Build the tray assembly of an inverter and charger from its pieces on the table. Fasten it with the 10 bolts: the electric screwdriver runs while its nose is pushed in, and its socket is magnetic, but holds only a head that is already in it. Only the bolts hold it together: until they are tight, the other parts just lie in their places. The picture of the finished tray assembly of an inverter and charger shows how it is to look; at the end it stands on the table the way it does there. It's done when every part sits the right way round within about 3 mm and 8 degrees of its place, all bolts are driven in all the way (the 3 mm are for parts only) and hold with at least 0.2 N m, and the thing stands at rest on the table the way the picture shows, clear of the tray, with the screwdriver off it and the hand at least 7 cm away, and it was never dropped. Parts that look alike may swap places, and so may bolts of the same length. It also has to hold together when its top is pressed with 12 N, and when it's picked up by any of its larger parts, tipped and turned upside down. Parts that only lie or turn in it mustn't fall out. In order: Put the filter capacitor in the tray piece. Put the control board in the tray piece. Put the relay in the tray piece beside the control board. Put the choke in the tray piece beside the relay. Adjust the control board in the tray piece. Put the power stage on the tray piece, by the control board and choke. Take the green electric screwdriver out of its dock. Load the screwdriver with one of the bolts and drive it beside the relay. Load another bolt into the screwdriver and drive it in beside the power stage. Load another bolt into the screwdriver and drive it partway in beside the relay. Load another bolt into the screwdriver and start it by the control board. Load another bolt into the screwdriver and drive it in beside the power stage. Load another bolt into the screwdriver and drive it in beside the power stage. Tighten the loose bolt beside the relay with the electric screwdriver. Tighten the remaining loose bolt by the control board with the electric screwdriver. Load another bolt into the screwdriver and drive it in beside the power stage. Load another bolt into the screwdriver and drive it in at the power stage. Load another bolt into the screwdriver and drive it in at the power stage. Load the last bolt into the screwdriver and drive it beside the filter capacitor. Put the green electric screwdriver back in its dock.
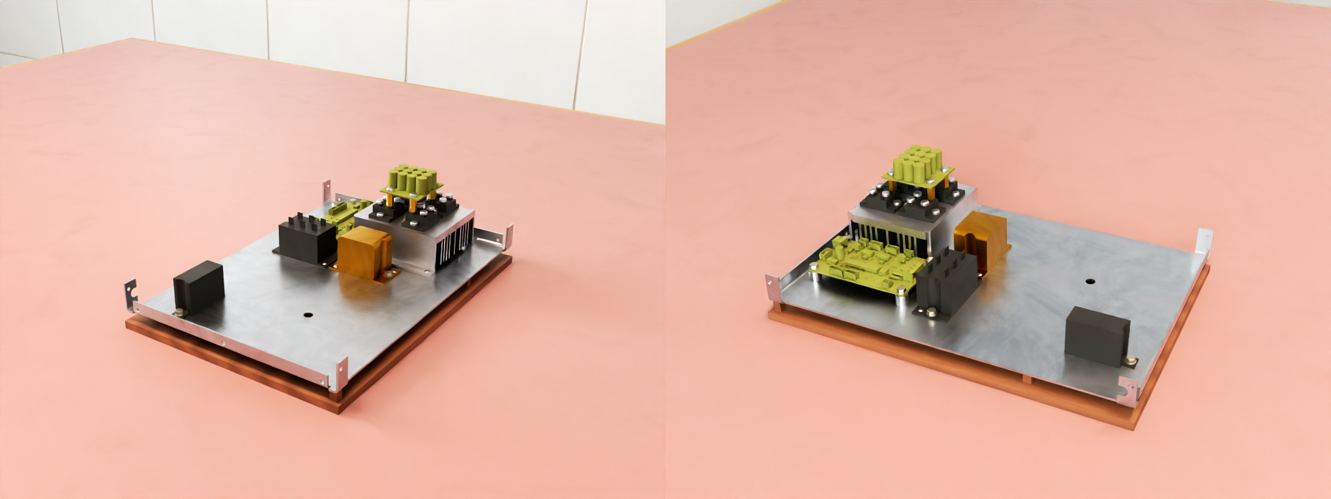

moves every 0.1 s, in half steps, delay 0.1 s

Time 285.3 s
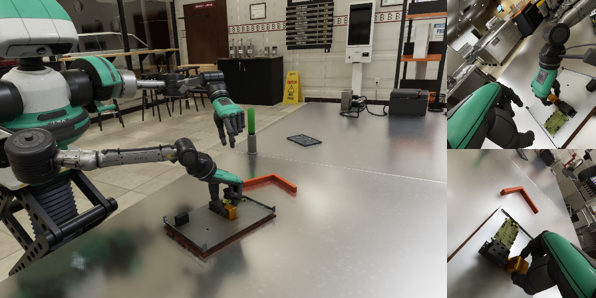C518 R496607448511599488576499564010t516530624i516564625m507545563r489543556l478542551e393549416 L498568479507598484461517591031t515485624i515422625m506456574r490459566l478461559e446537582

R500500500500502500500
hold
R500500502
hold
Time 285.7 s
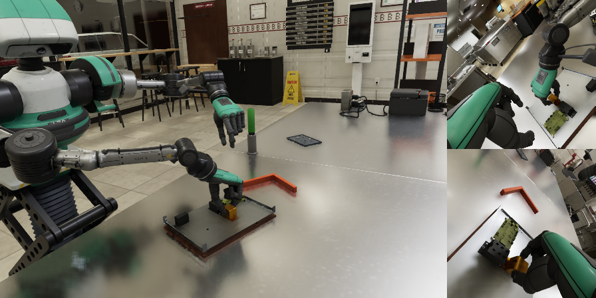C518 R496607449511599488577499564005t517532624i517561624m507545563r489543556l478542551e393549416 L498568479507598484461517591031t515485624i515422625m506456574r490459566l478461559e446537582

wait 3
Rt503520493
Re491554527
hold
R498502498502500500500i502483494
hold
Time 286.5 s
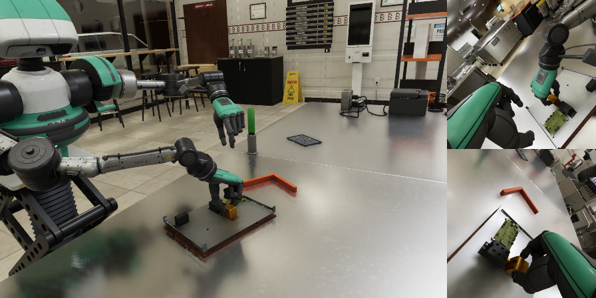C518 R496607449511599489577498564005t517532624i517560624m507545563r489543556l478542551e392556419 L498568479507598484461517591031t515485624i515422625m506456574r490459566l478461559e446537582

Rt500521492i502481493
hold
hold
hold
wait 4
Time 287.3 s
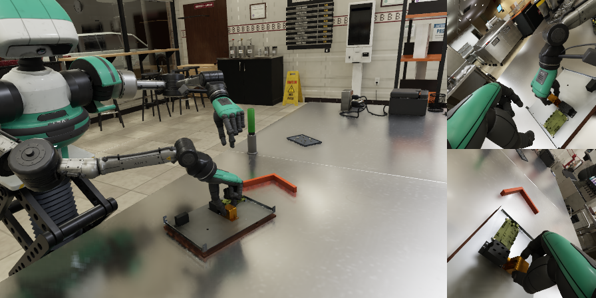C518 R496607449511599489577498564007t516531624i516562625m507545563r489543556l479542551e392556419 L498568479507598484461518591031t515485624i515422625m506456574r490459566l478461559e446537582

Rt501520493
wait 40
R500502500t500514495i502486495
Rt500504499i501496499
Rt500499500i500501500
Rt500499500i500501500
Rt500499500i500502500
Rt500498500i500502500
Rt500498500i500502500
hold
